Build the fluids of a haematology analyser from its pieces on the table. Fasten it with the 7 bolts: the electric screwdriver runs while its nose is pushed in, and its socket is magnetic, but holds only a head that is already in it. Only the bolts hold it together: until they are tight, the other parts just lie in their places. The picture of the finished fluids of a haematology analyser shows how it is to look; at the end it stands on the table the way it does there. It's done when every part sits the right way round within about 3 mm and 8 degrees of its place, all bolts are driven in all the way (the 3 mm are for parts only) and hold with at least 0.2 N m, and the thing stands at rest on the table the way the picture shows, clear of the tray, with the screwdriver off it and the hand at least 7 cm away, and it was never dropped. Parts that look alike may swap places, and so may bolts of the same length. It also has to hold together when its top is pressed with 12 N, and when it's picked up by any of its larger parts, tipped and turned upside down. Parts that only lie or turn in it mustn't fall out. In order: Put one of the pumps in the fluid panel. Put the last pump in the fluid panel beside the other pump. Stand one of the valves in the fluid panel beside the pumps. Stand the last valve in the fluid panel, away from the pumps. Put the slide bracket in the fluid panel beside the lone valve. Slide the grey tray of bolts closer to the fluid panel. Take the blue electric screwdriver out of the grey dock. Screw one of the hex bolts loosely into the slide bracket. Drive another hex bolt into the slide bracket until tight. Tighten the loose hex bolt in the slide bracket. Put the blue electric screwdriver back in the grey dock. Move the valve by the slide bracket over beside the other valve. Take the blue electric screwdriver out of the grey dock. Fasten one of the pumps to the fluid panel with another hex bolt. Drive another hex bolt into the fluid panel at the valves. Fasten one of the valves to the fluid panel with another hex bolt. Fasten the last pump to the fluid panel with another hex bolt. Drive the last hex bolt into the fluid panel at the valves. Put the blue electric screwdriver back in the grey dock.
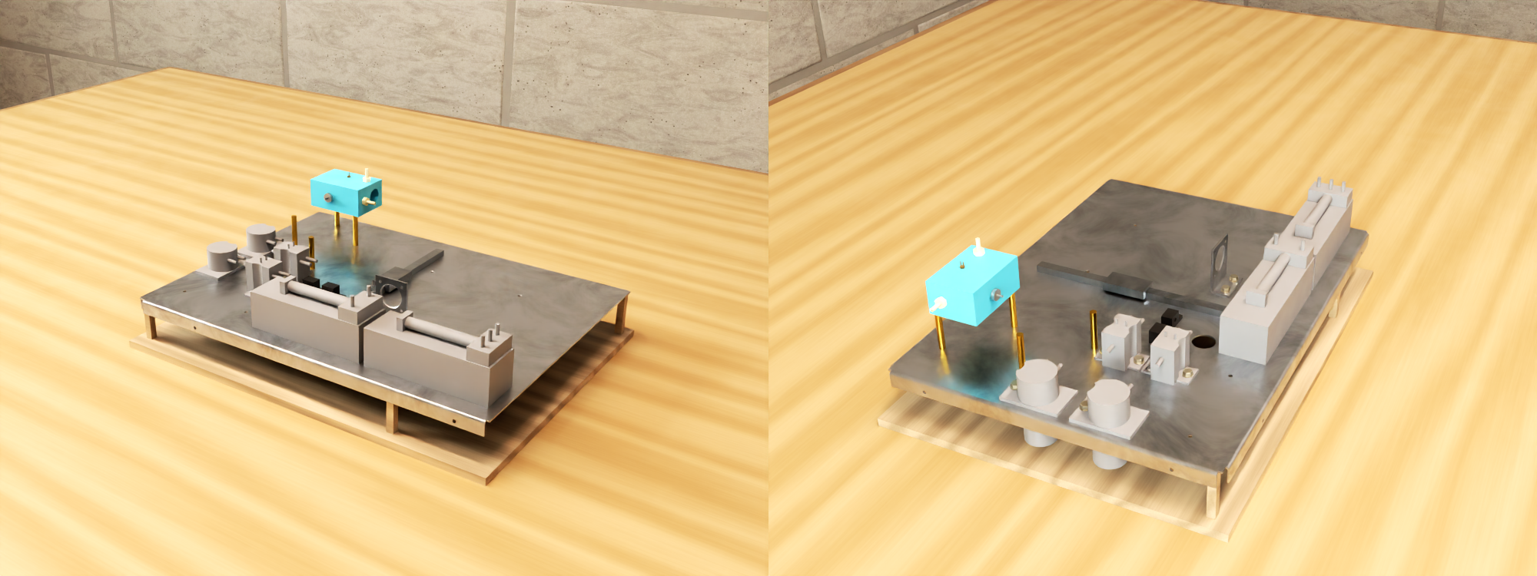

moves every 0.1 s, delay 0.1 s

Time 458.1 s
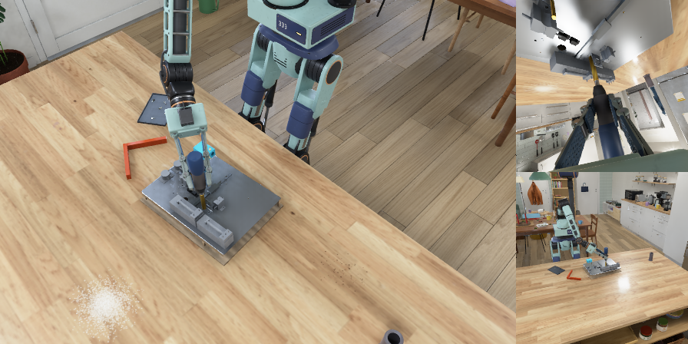C548 R464710425523550416597498525029e461600527

R503500499
R503501500
R503501501
R502501502
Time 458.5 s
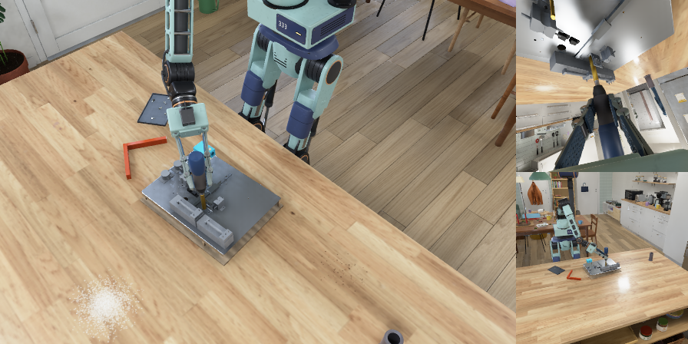C548 R464710425522549416597499525029e461600527

R500501502
R499500501
R498500500
R498500499
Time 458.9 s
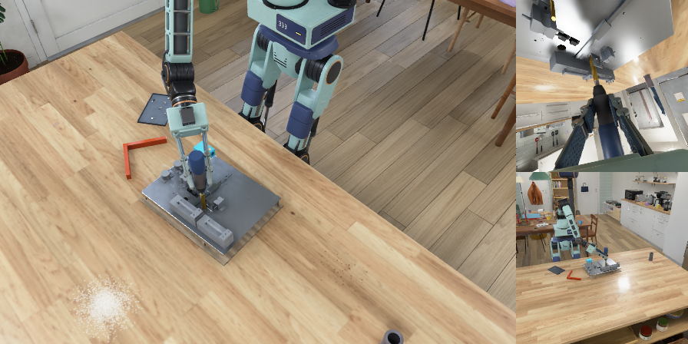C548 R464710425523549416597499525029e461600527

hold
R499500499
R500500499
hold
R501500500
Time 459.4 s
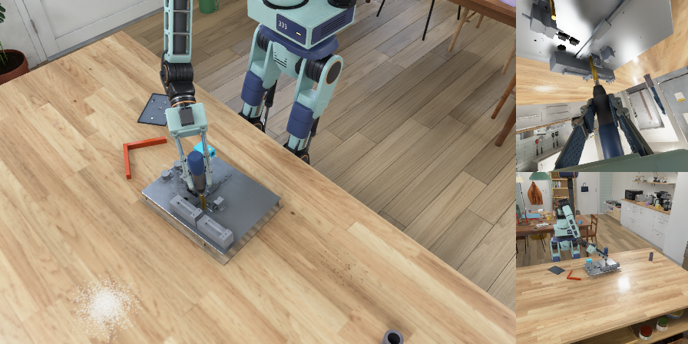C548 R464710425523549416597498525029e461600527

hold
hold
R500500500
hold
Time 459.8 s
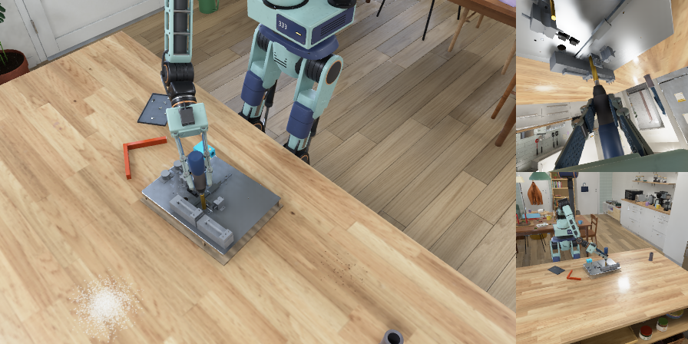C548 R464710425523549416597499525029e461600527

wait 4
R500501500
R500503500
R500505500
R500506500
R500506500
hold
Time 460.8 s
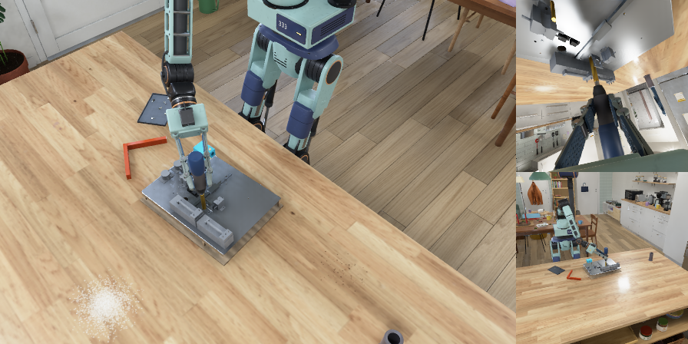C548 R464711425523549416597499525029e461601527

R500505499
R499505499
hold
hold
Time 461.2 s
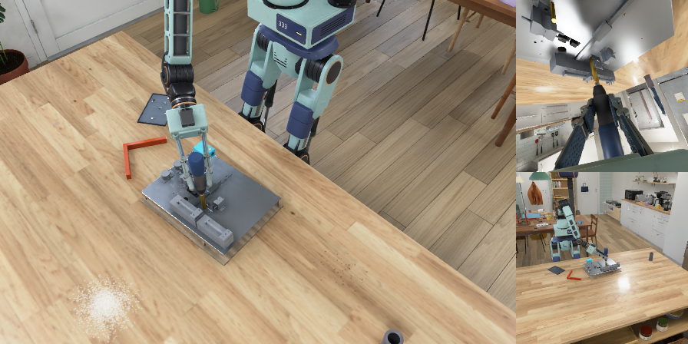C548 R464711425523549416597498525029e461601527

hold
hold
hold
hold
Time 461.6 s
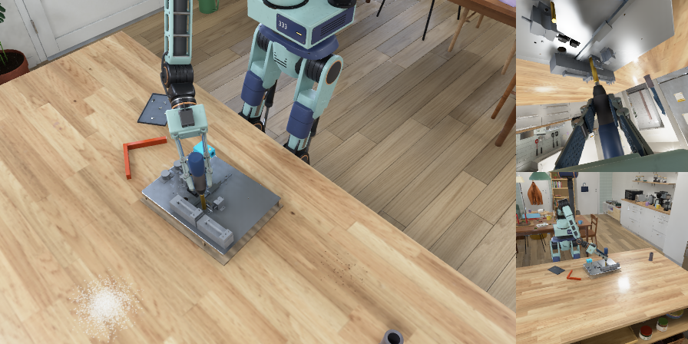C548 R464711425523549416597498525029e461602527

hold
hold
R500503500
R500500500
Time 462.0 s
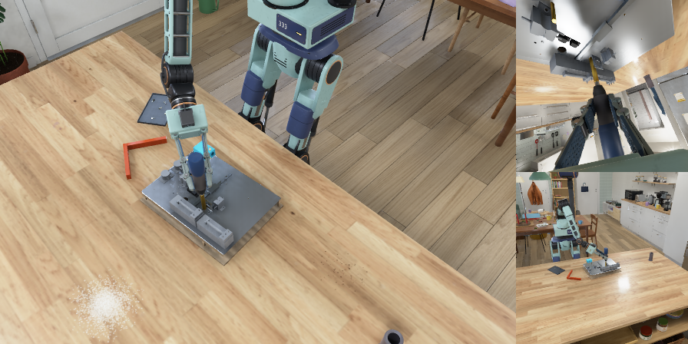C548 R464711425523549416597498525029e461601527

R500498500
R500499500
R500499500
hold
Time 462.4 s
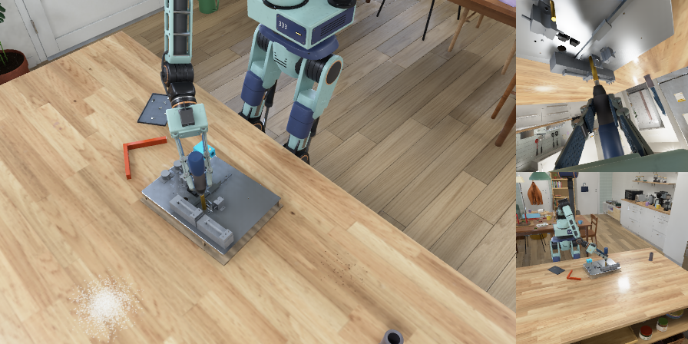C548 R464711425523549416597498525029e461601527

hold
hold
hold
hold
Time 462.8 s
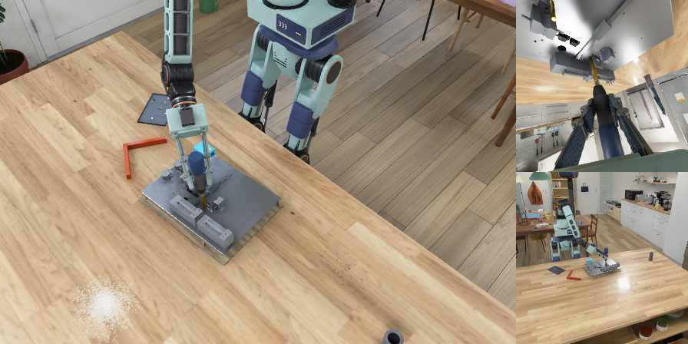C548 R464711425523549416597498525029e461601527

hold
hold
hold
hold
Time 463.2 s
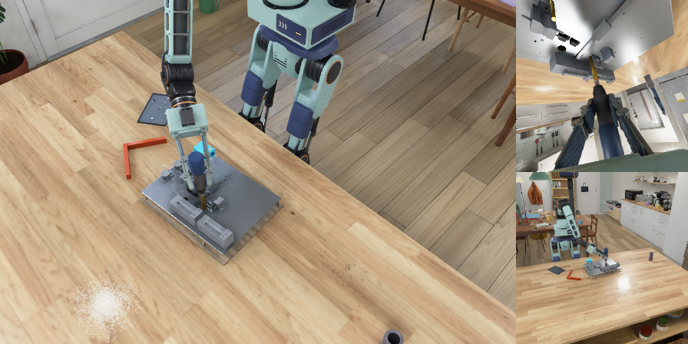C548 R464711425523549416597498525029e461601527

hold
hold
hold
hold
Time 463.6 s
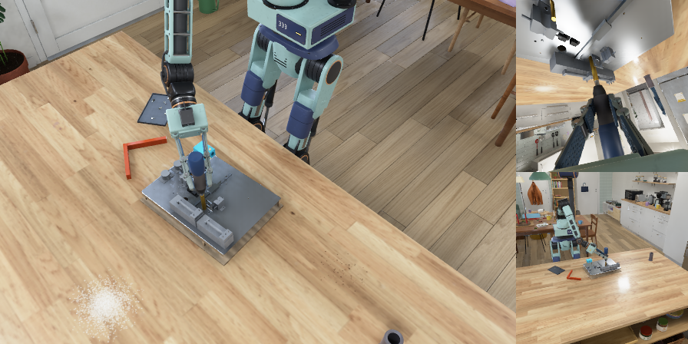C548 R464711425523549416597498525029e461601527

hold
hold
hold
hold
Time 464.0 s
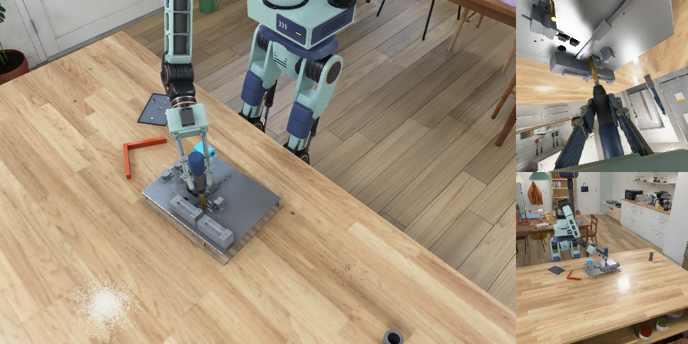C548 R464711425523549416597498525029e461601527

hold
hold
hold
hold
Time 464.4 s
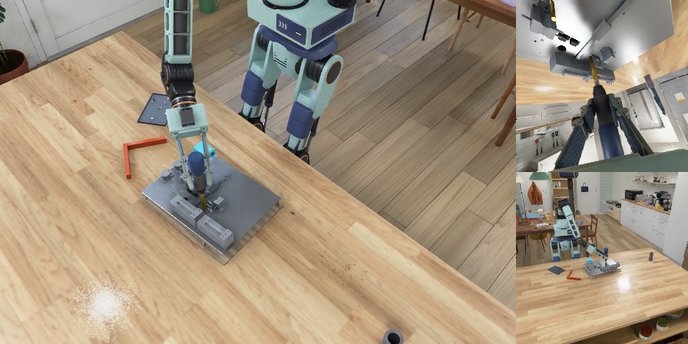C548 R464711425523549416597498525029e461601527

hold
hold
hold
hold
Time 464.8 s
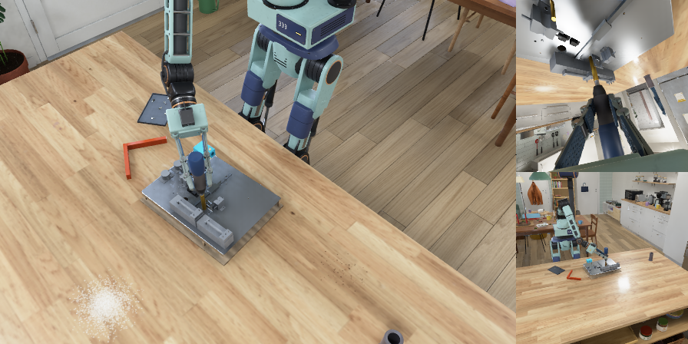C548 R464711425523549416597498525029e461601527

hold
hold
hold
hold
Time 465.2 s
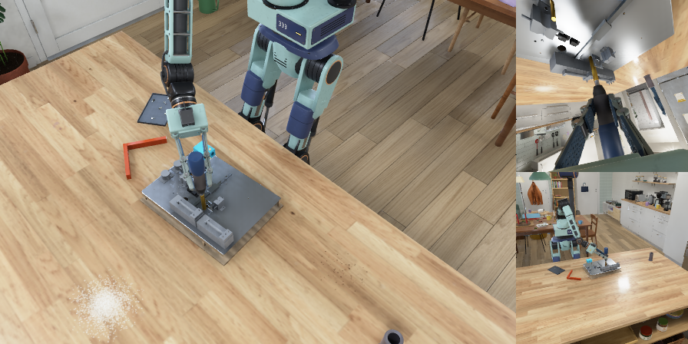C548 R464711425523549416597498525029e461601527

hold
hold
hold
hold
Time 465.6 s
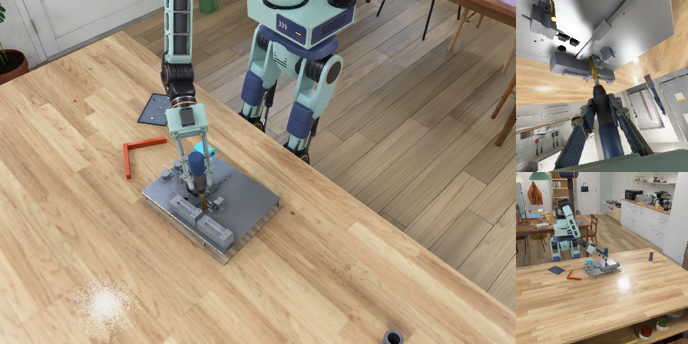C548 R464711425523549416597498525029e461601527

hold
hold
hold
hold
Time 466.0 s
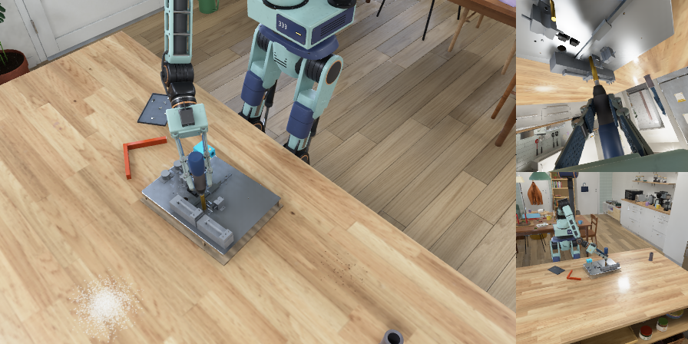C548 R464711425523549416597498525029e461601527

hold
hold
hold
hold
